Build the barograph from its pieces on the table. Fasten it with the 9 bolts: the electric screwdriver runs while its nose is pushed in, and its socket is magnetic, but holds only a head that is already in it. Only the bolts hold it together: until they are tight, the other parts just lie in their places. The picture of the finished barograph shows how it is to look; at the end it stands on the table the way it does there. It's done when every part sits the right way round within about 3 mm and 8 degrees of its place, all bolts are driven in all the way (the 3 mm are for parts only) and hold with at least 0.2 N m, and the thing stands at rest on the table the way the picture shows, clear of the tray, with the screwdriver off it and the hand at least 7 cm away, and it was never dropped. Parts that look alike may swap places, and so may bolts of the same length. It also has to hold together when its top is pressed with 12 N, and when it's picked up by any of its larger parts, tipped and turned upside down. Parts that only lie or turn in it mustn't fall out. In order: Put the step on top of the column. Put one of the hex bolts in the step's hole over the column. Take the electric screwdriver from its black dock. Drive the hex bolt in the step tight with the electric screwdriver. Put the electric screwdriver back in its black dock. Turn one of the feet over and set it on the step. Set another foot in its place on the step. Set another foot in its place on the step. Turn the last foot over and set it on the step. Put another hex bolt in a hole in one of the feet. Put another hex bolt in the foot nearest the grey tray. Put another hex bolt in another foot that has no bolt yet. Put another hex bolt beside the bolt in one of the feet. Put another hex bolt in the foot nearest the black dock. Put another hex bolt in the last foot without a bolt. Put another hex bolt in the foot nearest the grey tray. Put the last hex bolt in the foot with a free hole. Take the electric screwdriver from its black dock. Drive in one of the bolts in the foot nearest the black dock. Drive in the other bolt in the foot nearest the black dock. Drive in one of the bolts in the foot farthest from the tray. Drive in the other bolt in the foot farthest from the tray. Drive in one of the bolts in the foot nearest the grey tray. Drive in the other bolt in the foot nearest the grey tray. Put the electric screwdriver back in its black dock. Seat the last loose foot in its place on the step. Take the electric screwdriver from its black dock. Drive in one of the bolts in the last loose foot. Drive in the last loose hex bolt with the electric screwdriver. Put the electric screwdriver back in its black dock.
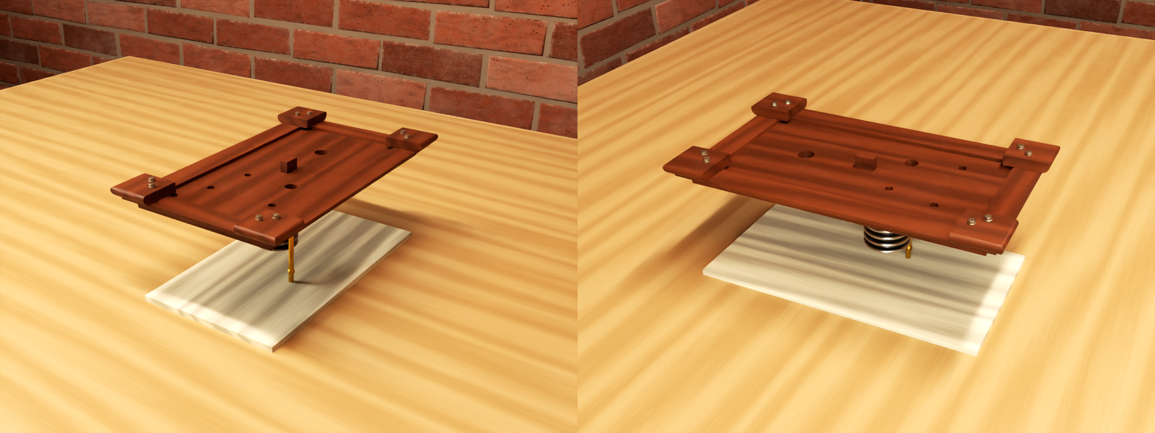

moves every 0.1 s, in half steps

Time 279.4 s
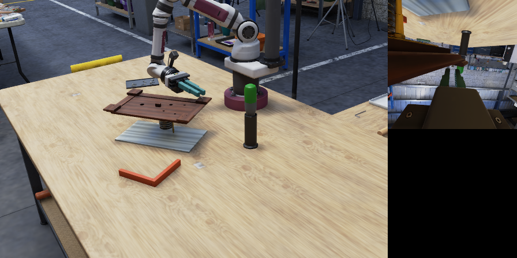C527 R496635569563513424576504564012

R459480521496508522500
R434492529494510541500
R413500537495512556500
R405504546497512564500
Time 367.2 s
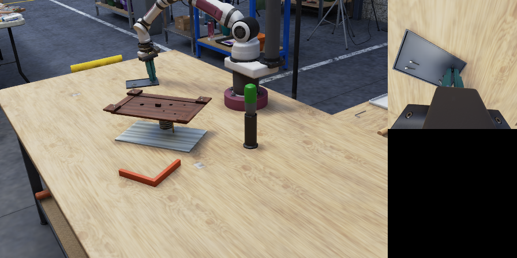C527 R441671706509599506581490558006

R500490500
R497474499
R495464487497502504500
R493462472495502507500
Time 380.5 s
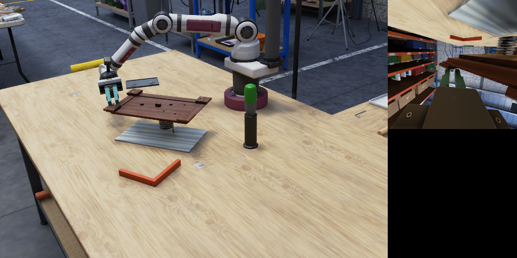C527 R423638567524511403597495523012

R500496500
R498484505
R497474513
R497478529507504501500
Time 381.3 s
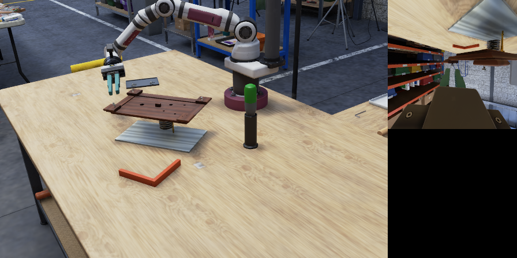C527 R421637586512531406599490510012

R489528607538520494500
R492530607538520492500
R493532606540522491500
R493534609540522491500
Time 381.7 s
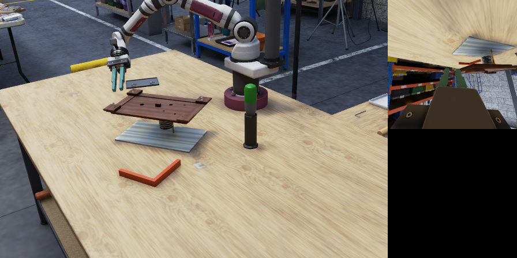C527 R419643609500555417598484490016

R492536612539522489500
R494536615538524487503
R496534616538524487500
R492528616537524485500
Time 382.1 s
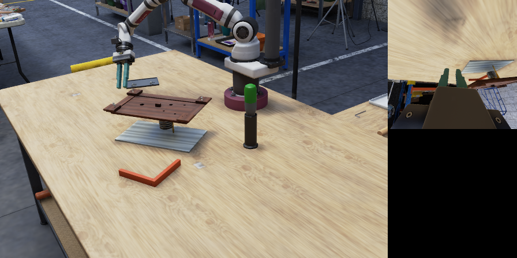C527 R418651634494576435593480468019

R489524615537524485497
R490524613537526484500
R492526612536526482500
R493526611537526481500
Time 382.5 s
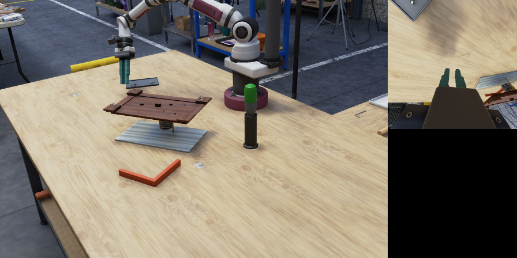C527 R417656659495590458582479446014

R496526612537526481500
R495528610535526480500
R494528608532526479500
R494526599529524483500
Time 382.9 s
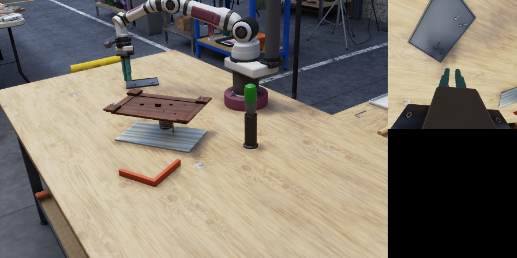C527 R416661682504598480567482428014

R497524582524518486500
R500528549515510490500
R501532520507506496500
R499520507
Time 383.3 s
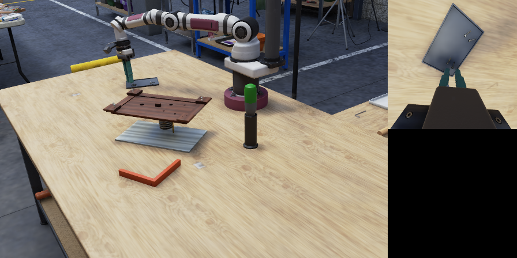C527 R416667691509599488560485422014

R499506503
hold
hold
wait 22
R502504499
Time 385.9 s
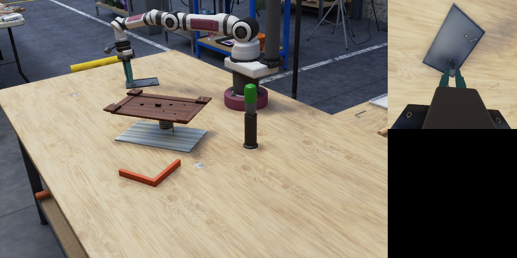C527 R416667691508599488560486422014

R503510496500502500500
R503512496
R501512497
R500512500
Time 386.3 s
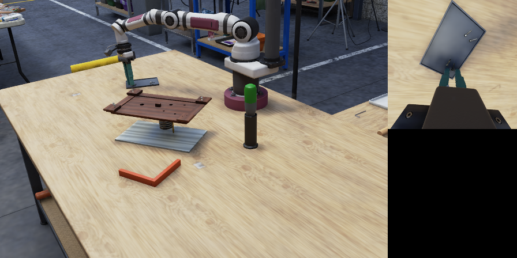C527 R417670691508599488560486421014

R500512500
R500508500
R500504500
R500504500500500500486
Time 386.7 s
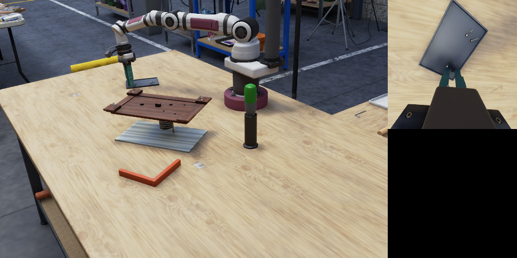C527 R417671691508599488560486421014

hold
hold
hold
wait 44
R500496500
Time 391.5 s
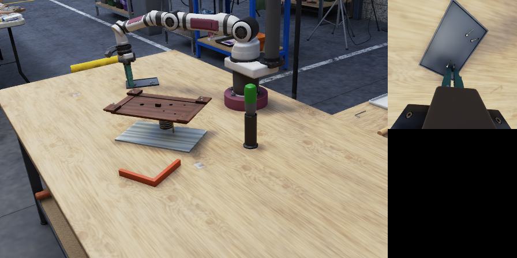C527 R417671691508599488560486421006

R501480502
R502466495498498501500
R503462480496494502500
R505464453492488506500
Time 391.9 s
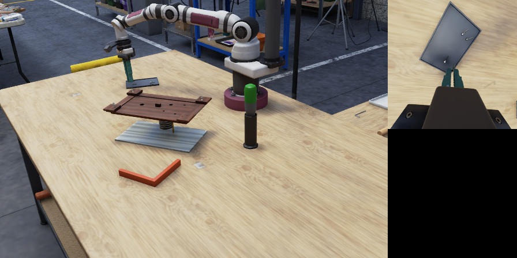C527 R417665689507599487561486422006

R507470420487482509500
R506468401481478512500
R507462394480474513500
R507458391479474511500
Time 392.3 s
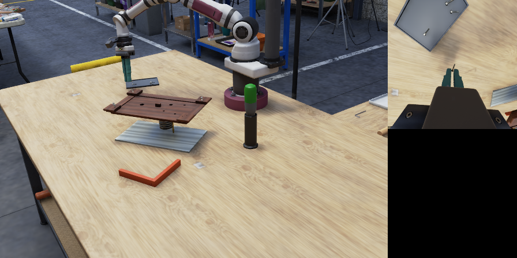C527 R418657667500597476576484437006

R510460392476474510500
R513464393476472510500
R518466394476472510500
R524466396474472511500
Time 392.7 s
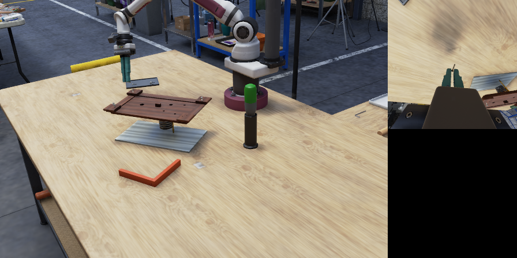C527 R421649644499592461588483456006

R533462398472470512500
R542460398473470509500
R547464398473470509500
R551468398471470508500
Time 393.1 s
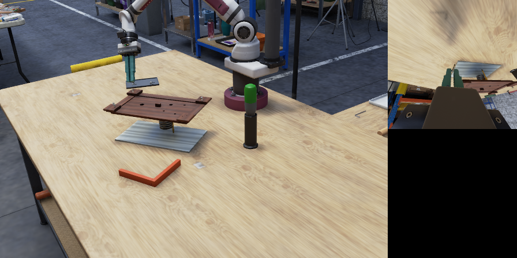C527 R431641622501583445597485479006

R556468402470470506500
R561470408470468506500
R567474410467468506500
R572480412466466504500
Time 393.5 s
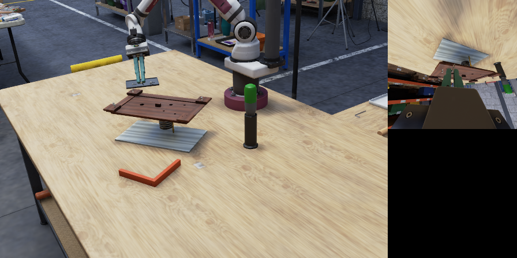C527 R444635602511570429599489505006

R579488417466466504500
R585492423464468505500
R587492429463468503500
R592490438463466498500
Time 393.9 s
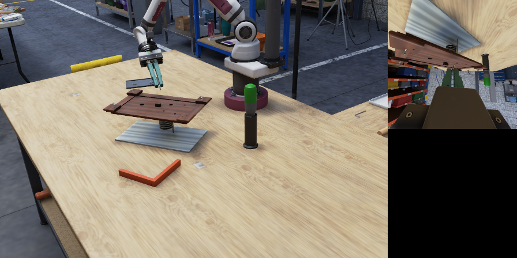C527 R463633586527551418595496530006

R600490445462464497500
R605488451462464497500
R607488459462466495500
R598490468463470494500
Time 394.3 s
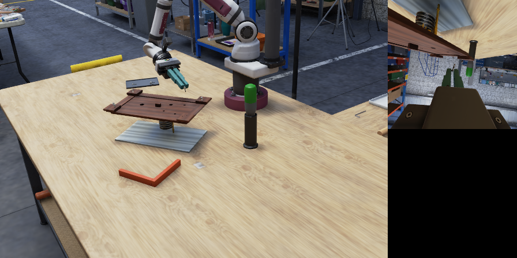C527 R483631576546531417586505550006

R581494474470474493500
R558504482478480493500
R533518490487488496500
R513520495
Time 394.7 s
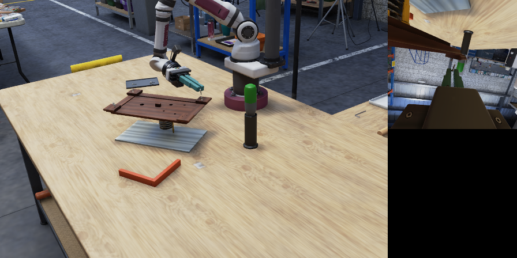C527 R496633572559514421579511561006

hold
hold
hold
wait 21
R501500502
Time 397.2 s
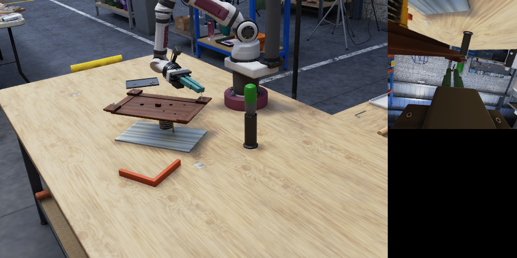C527 R496634572559514421579511561006

R503500505
hold
hold
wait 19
R498502496
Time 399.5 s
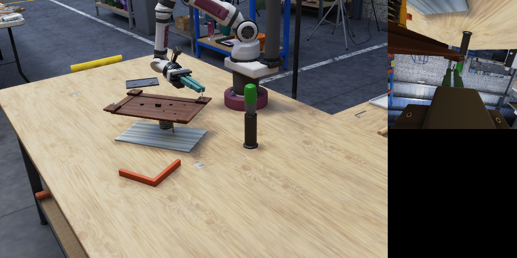C527 R497634573559514421579511561006

R497504495
R496506496
R495506498
R497504499
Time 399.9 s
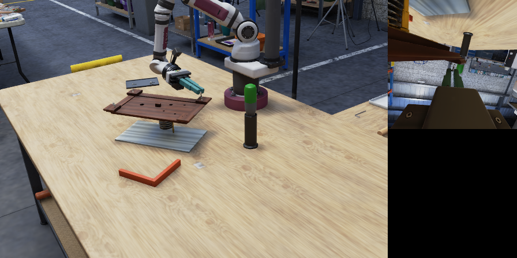C527 R496635572559514421579511561006

R500504500
R500506500
R498506501
hold
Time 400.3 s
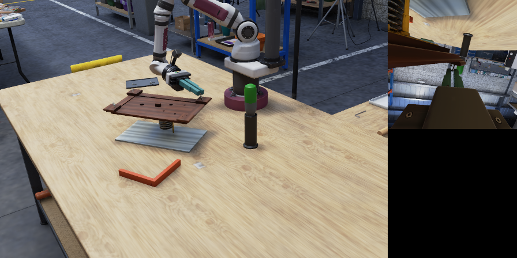C527 R496636572559514421579511561006

hold
hold
hold
hold
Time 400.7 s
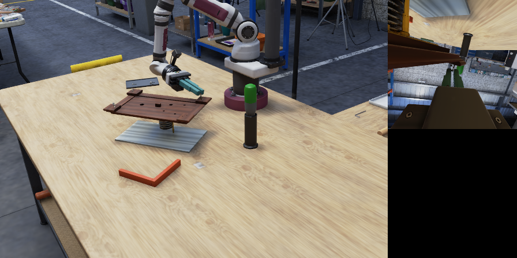C527 R496636572559514421579511561006

hold
hold
hold
hold
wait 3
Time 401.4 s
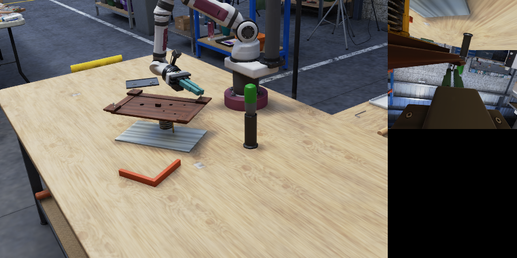C527 R496636572559514421579511561006

hold
hold
R501498502
R501496502
hold
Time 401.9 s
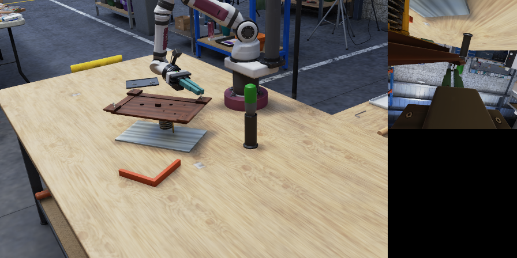C527 R496635572559514421579511561006

R502500499
R502502499
R499504498
R499506498
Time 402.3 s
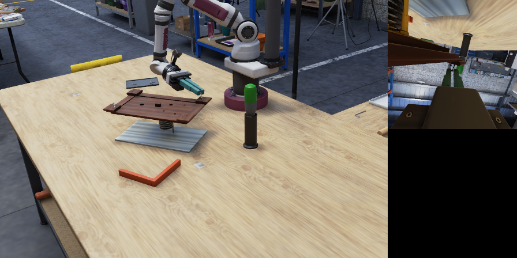C527 R496636572559514421579511561006

R500506500
hold
hold
hold
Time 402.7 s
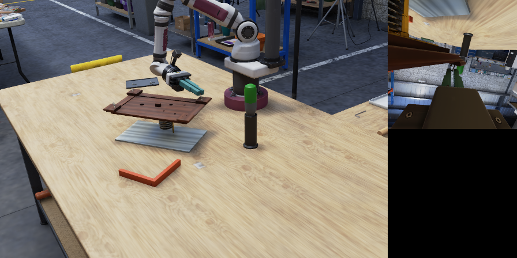C527 R496636572559513420579511560006

hold
hold
hold
hold
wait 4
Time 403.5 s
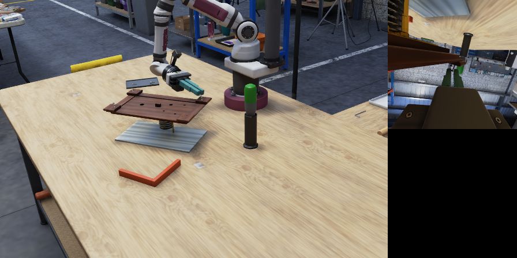C527 R496636572559513420579511560006

hold
hold
hold
R503502501
